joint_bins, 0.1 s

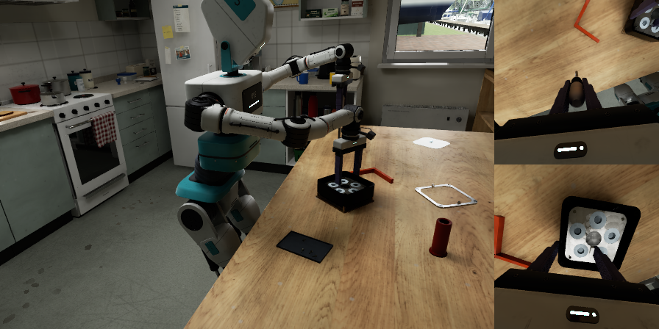R joints 79 -8 -83 58 -104 91 103, 495 81 69, 0 0 -100, -63 -78 1, 84. L joints 112 70 -94 101 101 -106 17, 422 392 258, 0 0 -100, -26 -97 0, 29. Torso joints 322. Base. Camera 588 -1168 650, -35 85 -39, 93 36 -5

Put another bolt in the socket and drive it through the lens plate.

128 128 128 128 128 128 128 158 128 128 128 128 128 128 128 0 128 128 128 128
